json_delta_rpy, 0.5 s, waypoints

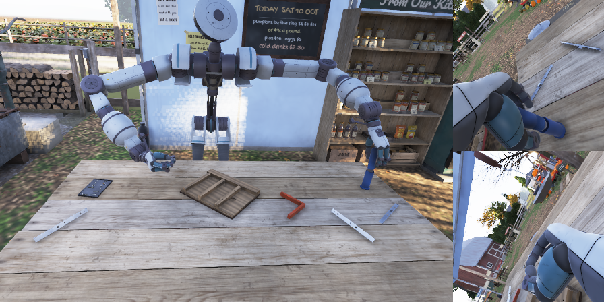R 608 -190 162, 18 98 8, 98 -17 -12, 0, tips 24 50 133, 28 65 135, 9 55 82. L 581 805 170, -9 14 -99, -98 -19 6, 52, tips 22 -21 153, 33 -94 154, 9 -94 155. Base. Camera 1712 -74 750, -90 10 -43, 8 100 5

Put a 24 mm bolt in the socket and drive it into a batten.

{"right": {"position": {"x": -0.1, "y": -0.3, "z": -0.2}, "thumb": {"thumb_x": 0.1, "thumb_y": 2.6, "thumb_z": -1.5}, "index": {"index_x": 0.0, "index_y": -1.6, "index_z": -0.4}, "middle": {"middle_x": 0.0, "middle_y": -0.4, "middle_z": 0.2}}, "left": {"position": {"x": 2.8, "y": 1.1, "z": -36.0}, "rotation": {"roll": 0.6, "pitch": -0.2, "yaw": 0.0}, "thumb": {"thumb_x": -0.1, "thumb_y": -0.3, "thumb_z": 0.0}, "index": {"index_x": 0.0, "index_y": -0.2, "index_z": 0.0}}}
